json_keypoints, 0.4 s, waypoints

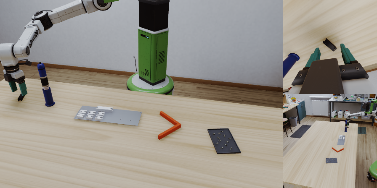R 920 44 48, 0 0 -100, 35 -94 0, 69. Base. Camera 1153 1313 721, -55 -64 -53, -76 65 0
{"arm": {"points": [920.4, 43.7, 168.1, 905.1, 85.4, 48.1, 935.8, 2.0, 48.1]}, "base": [0.0, 0.0, 0.000]}

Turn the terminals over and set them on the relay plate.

{"arm": {"points": [920.9, 43.6, 166.0, 885.8, 71.0, 46.0, 955.9, 16.3, 46.0]}}
